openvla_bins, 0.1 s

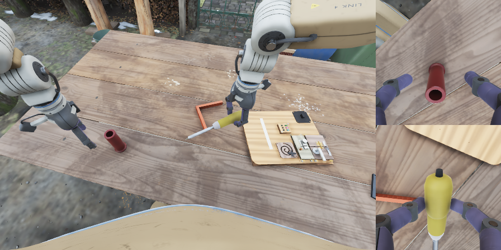R 159 -26 551, 1 54 84, 35 79 -51, 27, tips 0 -23 145, 0 21 146. L -320 34 503, 0 55 84, -65 -64 42, 70, tips 0 43 146, 0 -43 146. Base. Head 0 57. Camera 593, 0 -54 -84

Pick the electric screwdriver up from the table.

131 128 123 128 139 145 26 128 128 128 128 128 128 128 128 128 128 128 128 141 128 128 128 128 128 128 128 128 128 128 128
